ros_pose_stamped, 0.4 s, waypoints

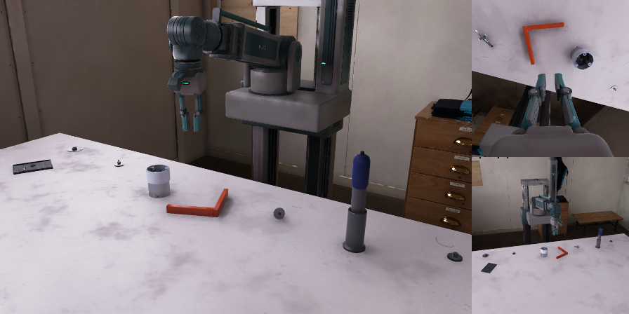R 540 45 209, -1 1 -100, 36 -93 -1, 16. Base. Camera 1390 753 515, -78 -53 -34, -56 83 0
pose: {position: {x: 0.5404, y: 0.0450, z: 0.2087}, orientation: {x: -0.983, y: -0.185, z: 0.004, w: 0.007}}
gripper: {position: 0.0164}
base: {forward: 0.0000, left: 0.0000, turn_left: 0.000}

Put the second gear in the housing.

pose: {position: {x: 0.5216, y: -0.1268, z: 0.1631}, orientation: {x: -0.963, y: -0.271, z: 0.001, w: 0.004}}
